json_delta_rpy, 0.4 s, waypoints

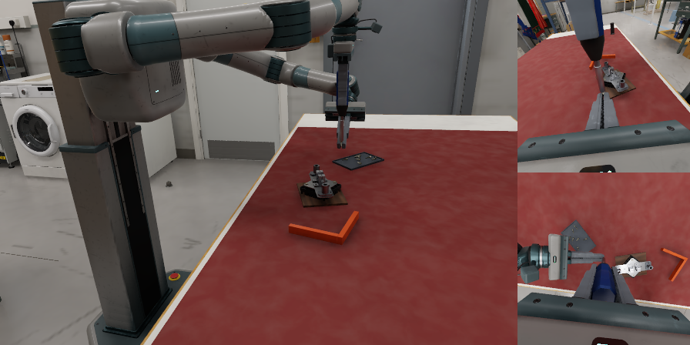R 586 197 242, 0 1 -100, 0 -100 -1, 34. L 583 213 102, 0 -86 -51, -100 0 0, 3. Base. Camera 672 -957 488, -28 88 -38, 96 27 -6

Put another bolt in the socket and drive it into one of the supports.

{"right": {"position": {"x": -0.6, "y": 4.8, "z": 0.9}, "rotation": {"roll": -0.5, "pitch": 0.0, "yaw": 0.0}, "grip": 0.19}, "left": {"position": {"x": 0.0, "y": 0.5, "z": 0.8}, "rotation": {"roll": -0.1, "pitch": 0.0, "yaw": 0.0}, "grip": 0.00}}
